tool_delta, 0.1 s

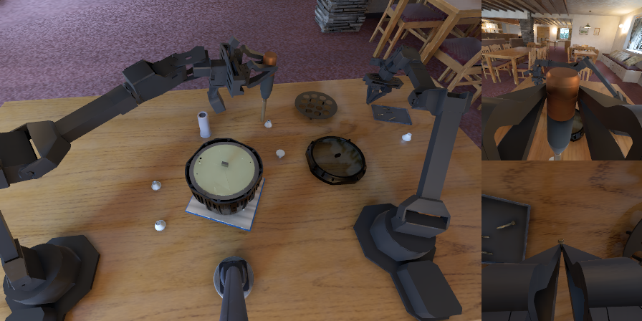R 531 600 738, -17 98 -4, -98 -18 -7, 2. L 66 278 463, 97 10 23, 23 0 -97, 31. Head -6 54. Camera 659, 0 81 59, 100 0 0

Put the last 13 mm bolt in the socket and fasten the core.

R514546496489503504499 L500500500500500500495
